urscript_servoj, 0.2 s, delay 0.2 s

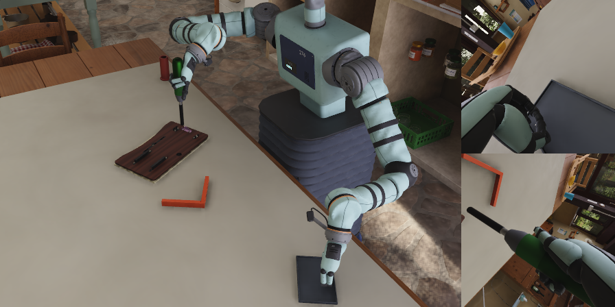R joints 84 45 -52 119 66 -102 20, 557 -54 321, 80 -39 -46, 35 92 -17, 0, tips 57 79 66, 17 28 69, 4 21 56. L joints 2 44 23 100 49 -89 63, 414 582 19, 0 0 -100, -70 -71 0, 0, tips 15 -33 90, 16 -43 91, 6 -36 59. Torso joints 207. Base. Camera 1012 1149 1003, -40 -70 -59, -87 49 0
servoj([1.4712, 0.7798, -0.9079, 2.0823, 1.1457, -1.7795, 0.3414]) # right
rq_move(255) # right
set_thumb([0.057, 0.079, 0.066]) # right
set_index([0.017, 0.028, 0.069]) # right
set_middle([0.004, 0.021, 0.056]) # right
servoj([0.0280, 0.7601, 0.3941, 1.7409, 0.8496, -1.5475, 1.0926]) # left
rq_move(255) # left
set_thumb([0.015, -0.033, 0.090]) # left
set_index([0.016, -0.043, 0.091]) # left
set_middle([0.006, -0.036, 0.059]) # left
set_torso([0.207])
set_base([0.000, 0.000, 0.0000])

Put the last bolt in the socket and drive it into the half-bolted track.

servoj([1.4730, 0.7801, -0.9059, 2.0813, 1.1525, -1.7808, 0.3429]) # right
set_thumb([0.054, 0.080, 0.068]) # right
set_index([0.017, 0.027, 0.063]) # right
set_middle([0.005, 0.025, 0.050]) # right
servoj([-0.0154, 0.7938, 0.3937, 1.7046, 0.9340, -1.3938, 0.8757]) # left
rq_move(254) # left
set_index([0.016, -0.043, 0.092]) # left
set_base([0.000, 0.000, -0.0001])
